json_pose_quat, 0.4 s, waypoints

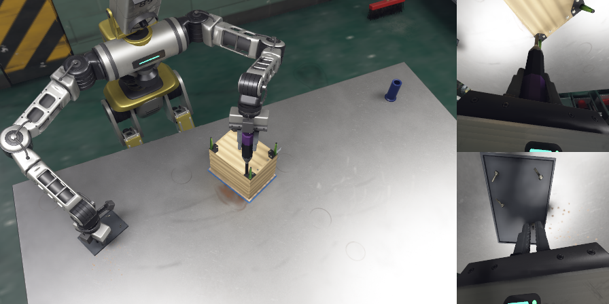R 443 -402 778, -1 -1 -100, 84 54 -1, 11. L 547 112 1075, 25 -19 -95, 62 78 1, 34. Base. Camera 1176 -326 2148, -49 29 -82, 52 85 -1
{"right": {"position": [0.443, -0.402, 0.778], "rotation": [0.002, -0.478, -0.879, 0.005], "gripper": 0.011}, "left": {"position": [0.547, 0.112, 1.075], "rotation": [0.148, 0.325, 0.933, -0.048], "gripper": 0.034}, "base": [0.000, 0.000, 0.000]}

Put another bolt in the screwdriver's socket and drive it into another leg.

{"right": {"position": [0.446, -0.406, 0.774]}, "left": {"rotation": [0.149, 0.325, 0.933, -0.049], "gripper": 0.024}}
